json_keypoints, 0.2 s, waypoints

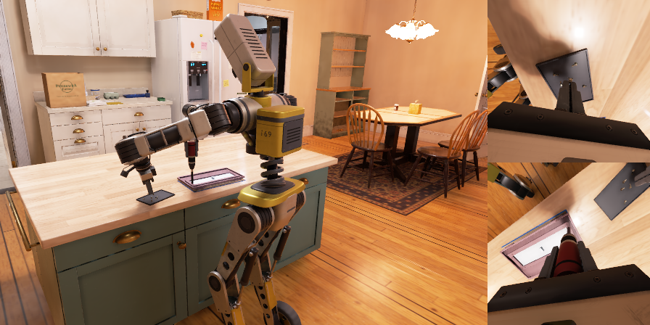R 438 -14 174, 0 0 -100, 50 87 0, 35. L 467 210 42, 4 -25 -97, 90 -41 15, 2. Base. Camera -730 1027 620, 60 -74 -30, -77 -63 2
{"right": {"points": [438.3, -14.4, 293.9, 424.2, -37.9, 173.9, 451.6, 9.5, 173.9]}, "left": {"points": [461.7, 240.0, 158.5, 476.9, 205.5, 44.1, 457.3, 214.3, 40.9]}, "base": [0.0, 0.0, 0.000]}

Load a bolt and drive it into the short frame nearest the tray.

{"right": {"points": [438.3, -14.4, 293.6, 432.9, -22.9, 173.6, 442.9, -5.6, 173.6]}, "left": {"points": [462.7, 242.1, 158.7, 474.7, 199.0, 46.9, 461.0, 213.3, 41.8]}}
